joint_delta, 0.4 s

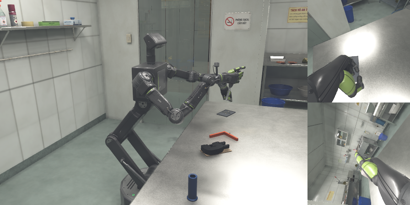R joints 50 12 -24 101 42 -44 109, 601 11 453, 21 94 27, 96 -15 -23, 0, tips 65 95 80, 22 54 83, 5 52 82, -12 49 80, -30 55 81. L joints 56 56 -55 94 46 -89 125, 557 375 123, 34 -32 -88, -9 -95 31, 4, tips 18 -33 106, 18 -60 107, 7 -43 74, -10 -40 66, -21 -39 60. Torso joints 395. Base. Camera 695 -1679 749, -35 89 -30, 93 36 -2

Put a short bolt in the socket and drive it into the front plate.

R501501500500500498500500t499500500i500499499m500500499r500500499l500501501 L537478420396460425441499t500499500i500500500m500500499r500500500l500500500 B500500500
